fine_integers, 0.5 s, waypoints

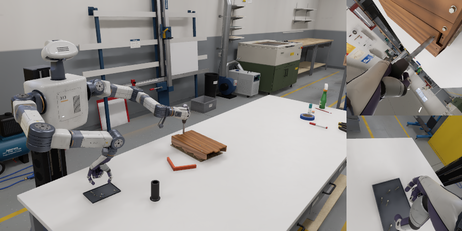R 471 -138 48, 25 -4 -97, -88 -43 -21, 42, tips 15 7 119, 15 86 119, 6 44 74, -10 40 66, -22 39 60. L 498 621 190, -10 99 -8, -98 -8 19, 0, tips 35 -64 103, 20 -39 66, 6 -37 67, -9 -31 64, -22 -30 63. Base. Camera 1391 -1005 815, -50 80 -33, 85 53 3
47138,-13792,4775,-25525,16137,-3471,4245,1511,750,11861,1520,8623,11929,610,4367,7415,-964,4040,6597,-2155,3927,5976,49782,62148,19025,-12499,13788,13733,0,3458,-6430,10265,2021,-3911,6612,569,-3730,6673,-880,-3125,6430,-2150,-2960,6314,0,0,0

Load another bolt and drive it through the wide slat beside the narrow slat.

47094,-13810,4850,-25523,16137,-3470,4307,1497,691,11782,1466,8559,11891,612,4372,7469,-963,4039,6607,-2133,3934,5907,49782,62148,19425,-12488,13894,13656,0,3443,-6584,10216,2023,-4505,5907,536,-4489,6090,-1090,-4127,5543,-2194,-4049,4733,6,38,0
